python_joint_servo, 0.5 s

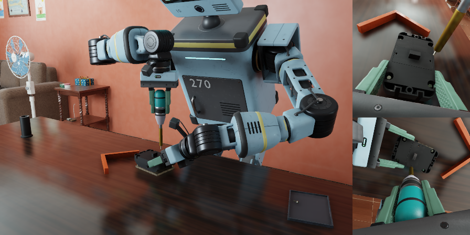R joints 122 13 -83 98 -86 98 60, 451 1 189, -2 -1 -100, 44 -90 0, 35. L joints 88 38 -79 93 -59 47 -72, 485 30 37, -13 -86 -50, -99 15 0, 74. Torso joints 370. Base. Camera 1237 604 414, -80 -55 -25, -57 82 -1
right.servo_j([2.130, 0.227, -1.449, 1.715, -1.496, 1.702, 1.045])
right.gripper.move(0.035)
left.servo_j([1.535, 0.668, -1.383, 1.615, -1.024, 0.825, -1.256])
left.gripper.move(0.074)
torso.move(0.370)
base.move(0.000, 0.000, 0.000)

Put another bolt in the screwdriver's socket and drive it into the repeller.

right.servo_j([2.125, 0.223, -1.453, 1.712, -1.502, 1.698, 1.045])
right.gripper.move(0.000)
left.gripper.move(0.064)
